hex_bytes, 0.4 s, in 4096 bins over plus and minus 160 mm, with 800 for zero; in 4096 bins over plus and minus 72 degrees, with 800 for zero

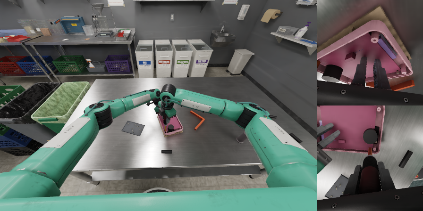R 45 540 406, 0 100 0, 53 0 -85, 30. L 60 657 526, 44 87 -24, 47 0 88, 14. Base. Camera 707, 0 72 70, 100 0 0

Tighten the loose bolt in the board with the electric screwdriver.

7FA800775800800800E9B800800800800800800DF1800800800
